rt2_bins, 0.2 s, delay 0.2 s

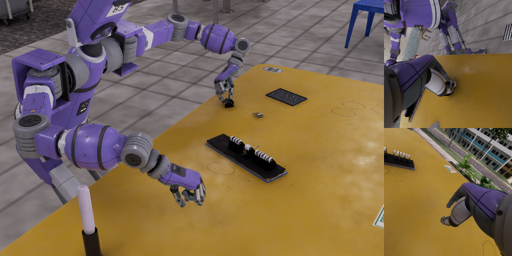R 668 -254 101, 6 13 -99, 87 49 11, 17, tips 15 24 125, 15 70 125, 6 43 74, -10 40 66. L 356 498 24, 35 -24 -91, 57 82 0, 5, tips 15 -33 124, 15 -62 125, 7 -45 63, -10 -43 56. Base. Camera 1268 -1135 905, -49 73 -48, 84 54 -3

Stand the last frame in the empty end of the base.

0 128 128 128 128 128 128 211 128 128 128 128 128 128 128 128 128 128 128 128 136 123 136 111 145 152 255 128 128 128 128 128 128 128 128 128 128 128 128 128 128 128
